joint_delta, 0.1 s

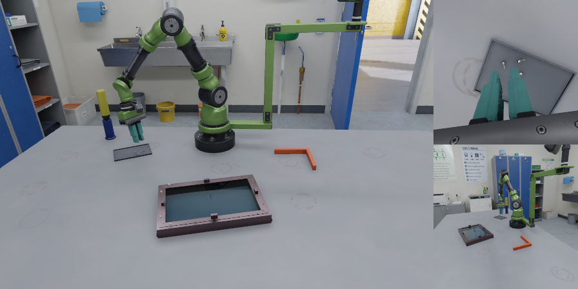R joints 42 23 -41 123 12 59 3, 91 -296 62, 9 15 -98, 86 -51 0, 13. Camera 1145 189 581, -88 -14 -45, -14 99 -4

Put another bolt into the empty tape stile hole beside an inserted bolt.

R505511505504515485498500
